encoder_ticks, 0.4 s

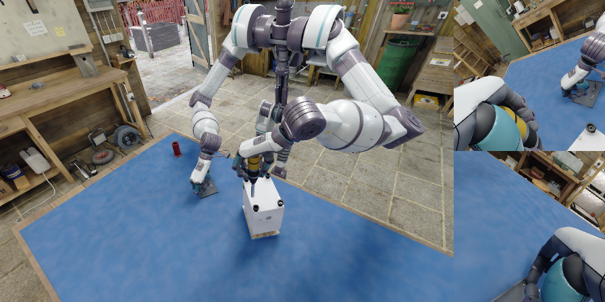R joints 35 29 -53 101 7 -70 55, 638 -58 29, 4 0 -100, 100 2 4, 0, tips 25 49 133, 28 66 135, 9 55 78. L joints 54 50 -36 103 82 -78 -24, 660 237 344, 0 -1 -100, -49 87 -1, 27, tips 23 -32 153, 34 -77 154, 10 -81 154. Torso joints 565. Base. Camera 1087 481 843, -60 -49 -64, -60 80 -5
2442,2375,1439,3198,2130,1252,2674,0,25,49,133,28,66,135,9,55,78,2663,2612,1643,3216,2980,1163,1772,27,23,-32,153,34,-77,154,10,-81,154,565,0,0,2048

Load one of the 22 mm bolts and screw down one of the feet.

2442,2376,1439,3199,2130,1252,2674,1,25,53,131,29,61,131,9,55,78,2663,2612,1644,3217,2980,1162,1773,12,23,-62,143,32,-66,150,9,-64,147,565,0,0,2048
